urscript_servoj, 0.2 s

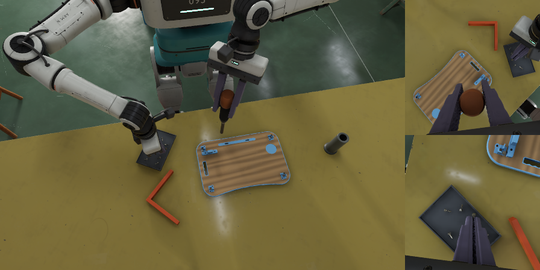R joints 96 45 -111 105 -85 68 -41, 439 -179 38, -3 12 -99, 99 15 -1, 2. L joints 122 27 -98 105 -75 74 -137, 457 25 281, 29 -20 -94, -57 -82 0, 35. Torso joints 304. Base. Camera 806 -93 871, -43 7 -90, 16 99 0
servoj([1.6684, 0.7837, -1.9323, 1.8289, -1.4843, 1.1847, -0.7178]) # right
rq_move(252) # right
servoj([2.1247, 0.4705, -1.7086, 1.8353, -1.3060, 1.2967, -2.3879]) # left
rq_move(186) # left
set_torso([0.304])
set_base([0.000, 0.000, 0.0000])

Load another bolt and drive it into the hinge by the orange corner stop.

servoj([1.5480, 0.8918, -1.8230, 1.7597, -1.2738, 1.0621, -0.9867]) # right
rq_move(255) # right
servoj([2.1256, 0.4667, -1.7070, 1.8316, -1.3037, 1.2991, -2.3876]) # left
rq_move(206) # left
set_base([0.000, 0.000, 0.0003])
